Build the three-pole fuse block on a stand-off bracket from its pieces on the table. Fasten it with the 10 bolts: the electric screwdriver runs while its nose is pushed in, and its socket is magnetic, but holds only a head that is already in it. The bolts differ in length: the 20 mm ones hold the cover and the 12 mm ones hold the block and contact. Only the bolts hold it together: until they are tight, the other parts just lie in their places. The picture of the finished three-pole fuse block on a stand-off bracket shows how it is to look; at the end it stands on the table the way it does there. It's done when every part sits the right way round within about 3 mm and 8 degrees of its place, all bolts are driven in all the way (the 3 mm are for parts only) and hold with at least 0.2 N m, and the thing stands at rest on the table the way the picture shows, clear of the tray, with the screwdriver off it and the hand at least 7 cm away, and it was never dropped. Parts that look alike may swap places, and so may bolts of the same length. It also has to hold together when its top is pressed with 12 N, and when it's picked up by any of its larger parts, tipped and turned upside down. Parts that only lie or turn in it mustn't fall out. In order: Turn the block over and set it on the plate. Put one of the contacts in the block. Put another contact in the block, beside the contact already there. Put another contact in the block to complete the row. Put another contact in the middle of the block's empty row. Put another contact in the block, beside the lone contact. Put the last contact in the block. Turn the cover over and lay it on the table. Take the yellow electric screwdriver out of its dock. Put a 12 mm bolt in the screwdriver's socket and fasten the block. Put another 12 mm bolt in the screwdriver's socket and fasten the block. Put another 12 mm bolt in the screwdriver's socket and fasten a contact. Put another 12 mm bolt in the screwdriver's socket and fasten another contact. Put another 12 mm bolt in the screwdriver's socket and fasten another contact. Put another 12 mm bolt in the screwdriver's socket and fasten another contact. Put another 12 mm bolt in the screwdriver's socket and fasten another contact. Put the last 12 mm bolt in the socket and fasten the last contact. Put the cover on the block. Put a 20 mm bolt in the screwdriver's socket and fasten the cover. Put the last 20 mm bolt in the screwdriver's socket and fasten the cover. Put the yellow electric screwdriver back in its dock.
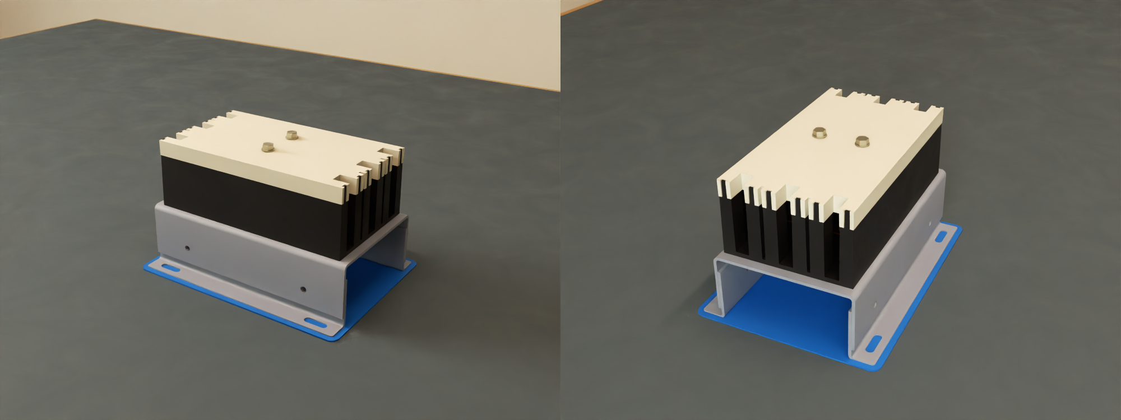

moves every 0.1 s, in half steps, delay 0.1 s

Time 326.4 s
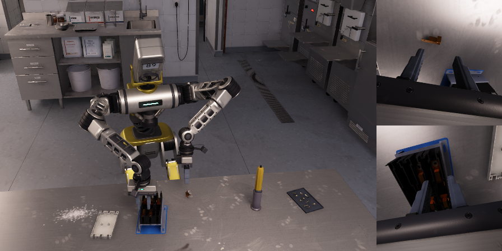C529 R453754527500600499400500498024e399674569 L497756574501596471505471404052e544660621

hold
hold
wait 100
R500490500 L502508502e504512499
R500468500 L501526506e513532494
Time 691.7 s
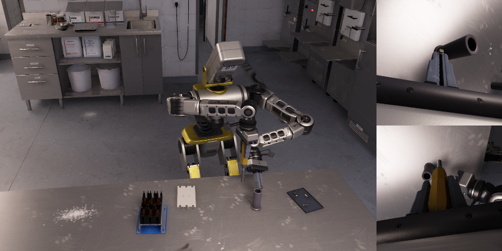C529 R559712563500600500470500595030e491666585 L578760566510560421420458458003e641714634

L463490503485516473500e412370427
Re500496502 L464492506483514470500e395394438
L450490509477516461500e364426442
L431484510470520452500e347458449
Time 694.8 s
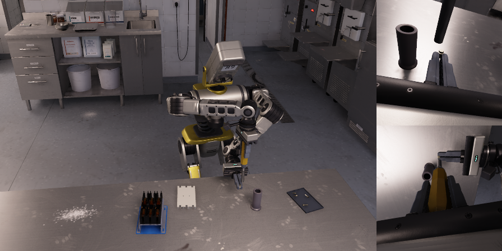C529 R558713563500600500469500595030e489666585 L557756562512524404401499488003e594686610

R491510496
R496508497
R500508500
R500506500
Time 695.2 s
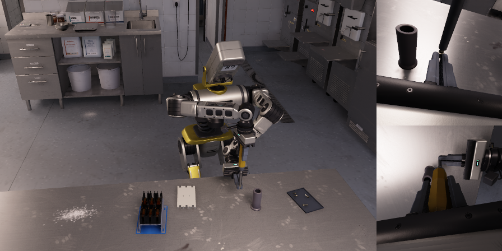C529 R556715562500600500469500595030e488667584 L557756562512524404401499488003e594686610

R500504500500498500500
R500502500500492500500
R500502500500484500500
R500502500500474500500
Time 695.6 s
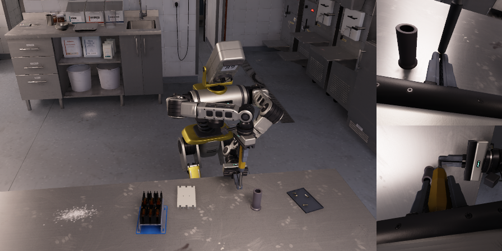C529 R556717562500600500466500594030e488667584 L557756562512524404401499488003e594686610

R500500500500466500500
R500498500500462500500
R500498500500462500500
R500498500500460500500
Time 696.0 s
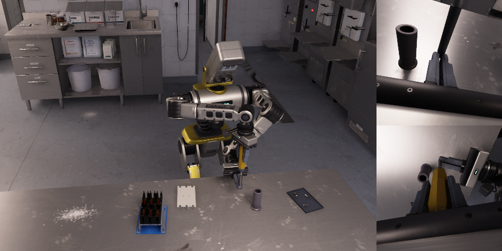C529 R556717562500600500443500582030e488669583 L557756562512524404401499488002e594686610

R500498500500460500500
R500498500500462500500
R500498500500462500500
R502498500500460500500
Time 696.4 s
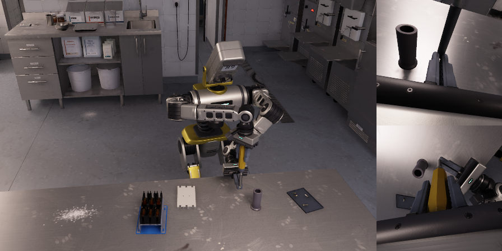C529 R556717562500600500422500562030e488670583 L557756562512524404401499488003e594686610

R502498500498460500500
R500498500498462500500
R500496500500462500500
R500496500500462500500
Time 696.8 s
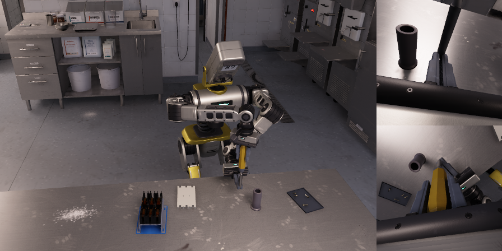C529 R557717562500600500407500537030e488671582 L557756562512524404401499488003e594686610

R502498500500464500500
R502498500500490500500
R500498500500520500500
R498498500498536500500
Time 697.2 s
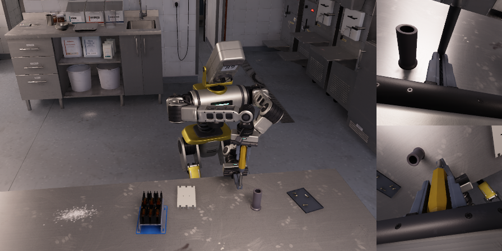C529 R557717562500600500402500521030e488672582 L557756562512524404401499488002e594686610

R498498500498540500500
R498498500500540500500
R500498500500538500500
R500498500500526500500
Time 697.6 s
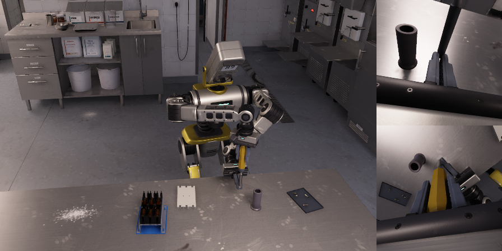C529 R557717562500600500412500547030e488671583 L557756562511524404401499488003e594686610

hold
hold
hold
hold
hold
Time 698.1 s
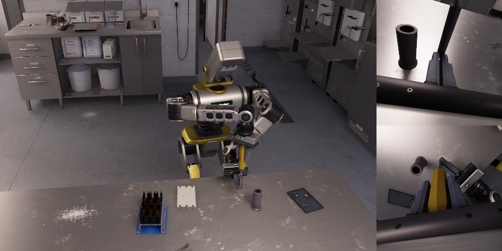C529 R557717562500600500417500556030e488670583 L557756562512524404401499488002e594686610

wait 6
L500500500500500500514
L500500500500500500513
hold
hold
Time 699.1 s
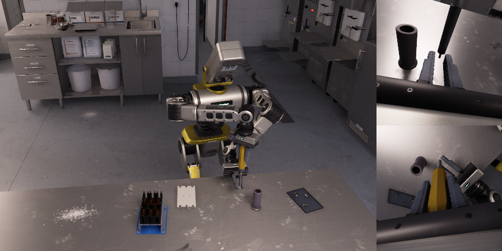C529 R557717562500600500417500556030e488670583 L557756562512524404401499488015e594686610

hold
hold
hold
hold
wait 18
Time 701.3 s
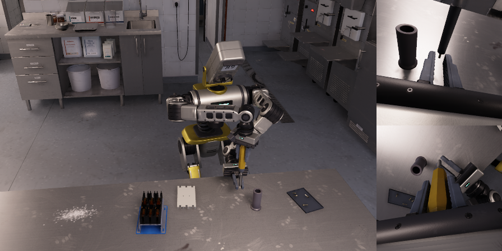C529 R557717562500600500417500556030e488670583 L557756562512524404401499488015e594686610

hold
hold
hold
hold
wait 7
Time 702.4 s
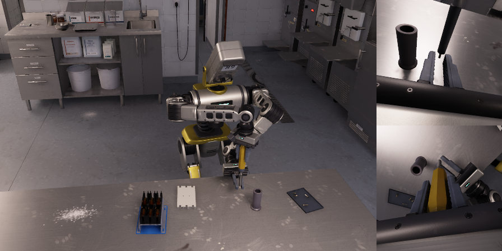C529 R557717562500600500417500556030e488670583 L557756562512524404401499488015e594686610

hold
R498494500 L499498504
R487482495 L497494526
R470468488 L497492550504500503500
R444472475 L509500571518496513500e524486504
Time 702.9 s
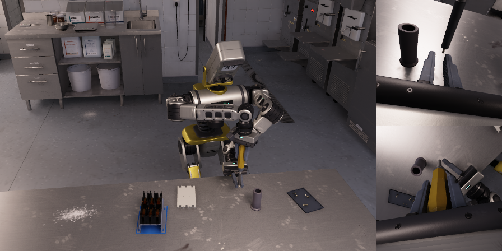C529 R555715561500600500417500556030e487670583 L557756566511524404401499488015e594685610

R421484465 L528510580534490525497
R410492457 L551520576546486535507
R409492455 L572528564554482538500e645492543
R409492455 L585528544556476539500e667506567
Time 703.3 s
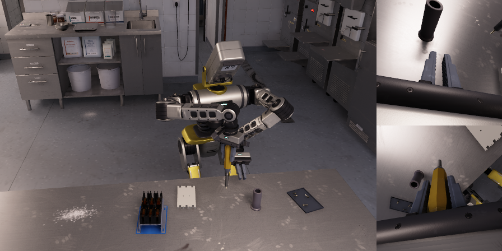C529 R535711552500600500417500556030e472670584 L566759583511556418405482476012e614682615

R407492454 L593526527557474535500e659506588
R405494454 L597526514553474532500
R409494455 L599524504550474527500
R411494455 L596520495549472523500e569498576
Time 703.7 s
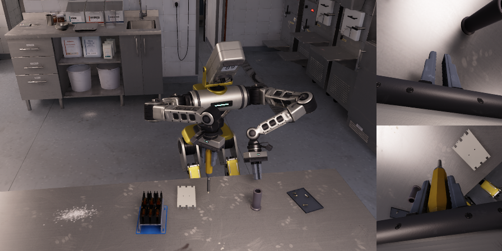C529 R515710542500600500417500556030e460672586 L587765587507585448417476449012e642681634

R410494457e463502514 L594516489545472520500
R409492455 L589512480542474516500
R409488455 L585510471538478513500
R409492455 L578510465533480510500
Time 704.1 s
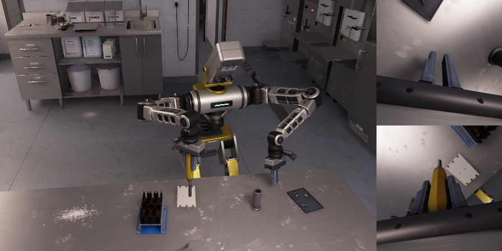C529 R495709532500600500417500556030e453673588 L606767582503597478432485428012e649682642

R411494455 L570510464527484507500
R414494460 L554506469522488504500
R417494464 L545504474518490501500
R430494469 L534502480512492500500
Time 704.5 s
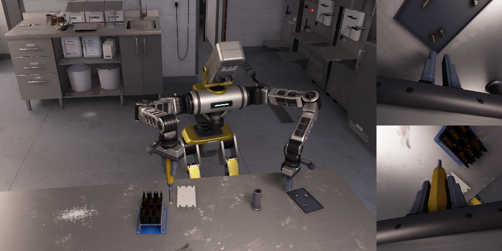C529 R477708524500600500417500556030e452674588 L619769575500600495440496420012e647686638

R444498473 L525502486508494499500
R466510486 L516502491506496501500
R485520495 L511502494
R496520501 L505500497
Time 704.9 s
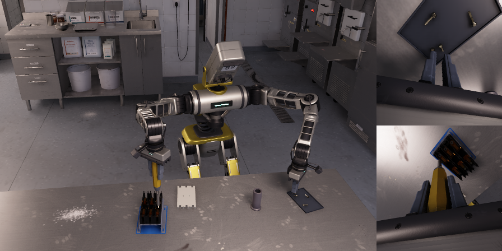C529 R468710520500600500417500556030e452675588 L623769573499600500443499418012e646687636

R500512502 L502500498
hold
hold
hold
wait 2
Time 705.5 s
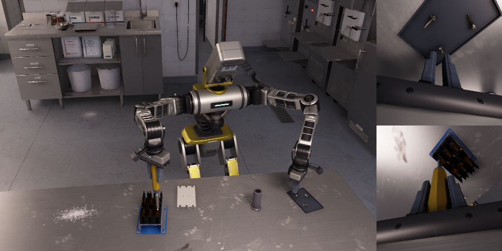C529 R468712520500600500417500556030e451676588 L623769572499600499443499418012e646687636

hold
hold
hold
hold
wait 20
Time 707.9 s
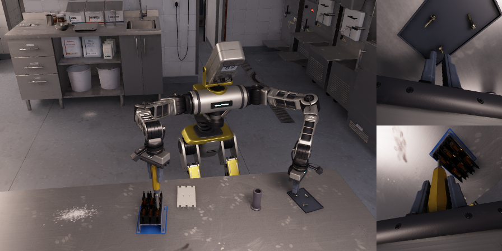C529 R468712520500600500417500556030e451676588 L623769572499600499443499418012e646687636

hold
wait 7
R500500500
R498512500
R496526497
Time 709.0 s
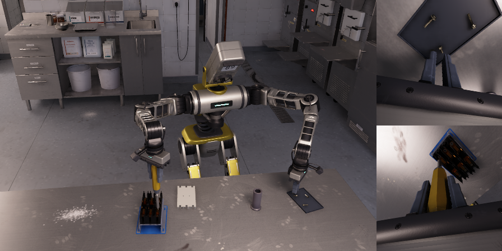C529 R468713520500600499417500556030e451677588 L623769572499600499443499418012e646687636

R497528495
R499522496
R498514498
R498508500
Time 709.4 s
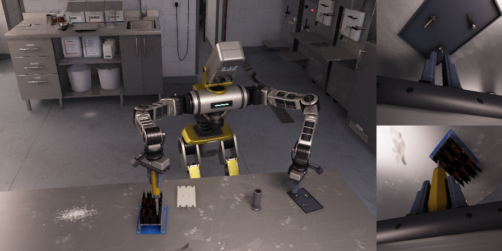C529 R467718519500600500417500556030e450679588 L623769572499600499443499418012e646687636

R500502500
R502500500
R500500500
R500502500
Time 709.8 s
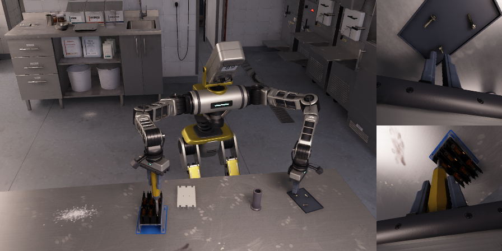C529 R467719519500600500417500556030e450679588 L623769572499600499443499418012e646687636

R500502502
R500502502
R500504502
hold
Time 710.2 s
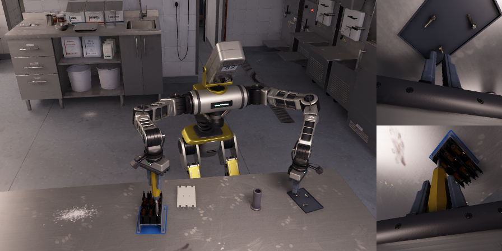C529 R467719519500600499417501556030e449680588 L623769572499600499443499418012e646687636

hold
R500504500
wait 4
R500502500
R500496502
R500494502
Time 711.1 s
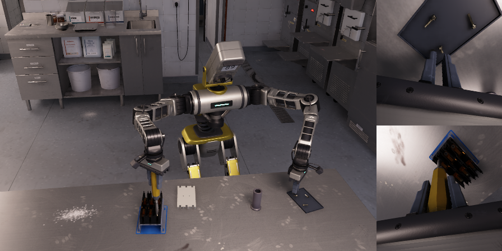C529 R467720519500600500417500556030e449680588 L623769572499600500443499418012e646687636

R500490500
hold
R502498500
R502502500
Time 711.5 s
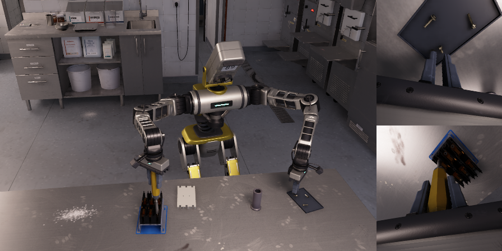C529 R467719519500600500417500556030e449679588 L623769572499600499443499418012e646687636

R500502500
R500502500
R500502500
R500502500
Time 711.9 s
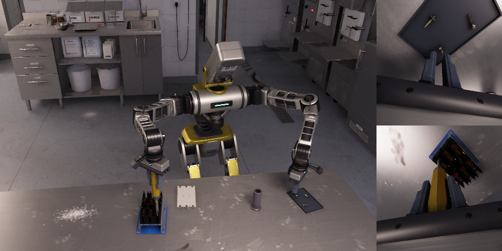C529 R467720519500600500417500556030e449680588 L623769572499600499443499418012e646687636

R500502500
hold
R500500500
R500500500
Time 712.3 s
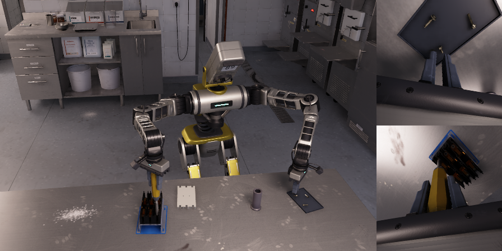C529 R467720519500600500417500556030e449680588 L623769572499600499443499418012e646687636

hold
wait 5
R502500500
R502502500
R500504500
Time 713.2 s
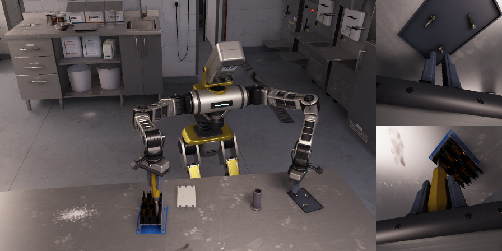C529 R467721519500600500417500556030e449680588 L623769572499600499443499418012e646687636

R500504502
hold
R500502502
R499502504
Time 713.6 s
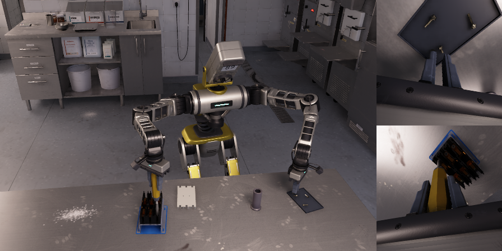C529 R467721519500600499417500556030e449680588 L623769572499600499443499418012e646687636

hold
R499502504
hold
hold
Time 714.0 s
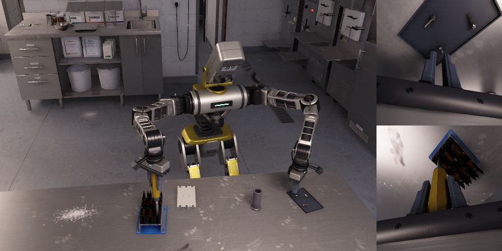C529 R467721520500600499417500556030e448680589 L623769572499600499443499418012e646687636

hold
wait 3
R502502502
R500506500
R500508500
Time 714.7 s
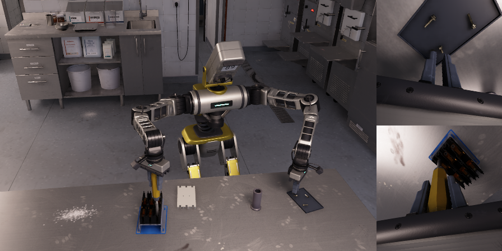C529 R467721520500600499417501556030e448680589 L623769572499600499443499418012e646687636

R500510498
R500510500
R500510500
R500510500
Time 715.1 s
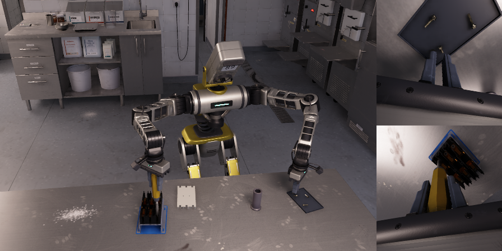C529 R467722520500600499417500556030e448681588 L623769572499600499443499418012e646687636

R498512500
hold
hold
R500512500
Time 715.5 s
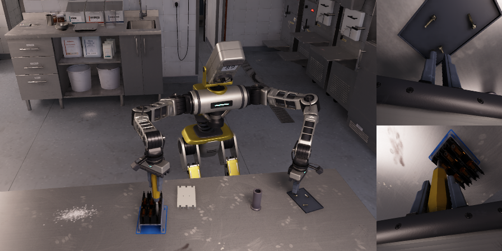C529 R467722520500600499417501556030e448681588 L623769572499600499443499418012e646687636

hold
hold
hold
R498512500
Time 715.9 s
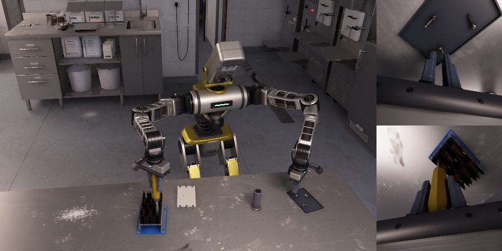C529 R467722520500600499417500556030e448681588 L623769572499600499443499418012e646687636

hold
R500512500
R500512500
hold
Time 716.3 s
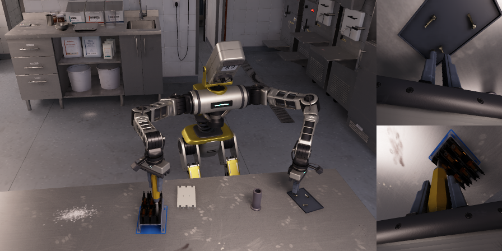C529 R467723520500600499417500556030e447681588 L623769572499600499443499418012e646687636

hold
R500512500
hold
R498512500
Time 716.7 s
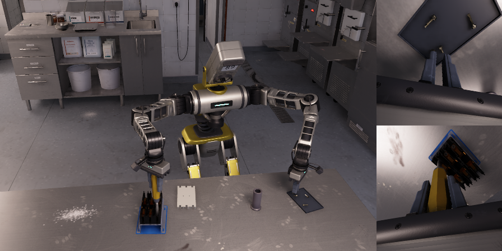C529 R467723520500600499417500556030e447681588 L623769572499600499443499418012e646687636

R498512500
hold
R500512500
R500514500
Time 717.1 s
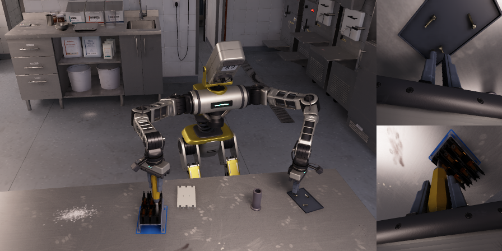C529 R467723520500600499417501556030e447681589 L623769572499600499443499418012e646687636

hold
hold
hold
hold
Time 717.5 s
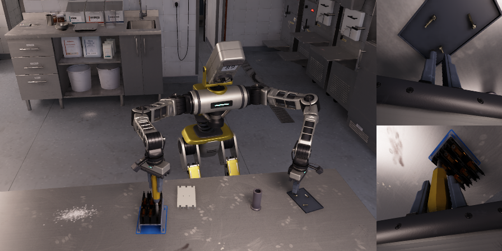C529 R467723520500600499417500556030e447681588 L623769572499600499443499418012e646687636

hold
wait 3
Re499542492
hold
R498506500
